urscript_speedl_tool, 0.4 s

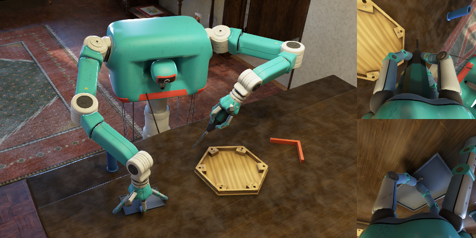R -96 1099 972, 0 100 0, -37 0 93, 5, tips 0 -9 111, 96 0 109, 0 9 111, -97 0 108. L 179 896 1235, -54 84 -11, -72 -52 -46, 26, tips 0 20 121, 20 0 122, 0 -20 122, -20 0 122. Base. Camera 1104, 2 58 81, 100 -4 0

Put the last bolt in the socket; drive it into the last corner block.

speedl(in_tool([0.000, 0.000, 0.000, 0.00, 0.00, 0.00]), a=5) # right
rq_move(245) # right
set_thumb([0.000, 0.000, 0.000]) # right
set_index([0.000, 0.000, 0.000]) # right
set_middle([0.000, 0.000, 0.000]) # right
set_ring([0.000, 0.000, 0.000]) # right
speedl(in_tool([0.024, 0.179, 0.083, -0.29, -0.11, -0.73]), a=5) # left
rq_move(232) # left
set_thumb([0.000, 0.000, 0.000]) # left
set_index([0.000, 0.000, 0.000]) # left
set_middle([0.000, 0.000, 0.000]) # left
set_ring([0.000, 0.000, 0.000]) # left
set_base([0.000, 0.000, 0.000])
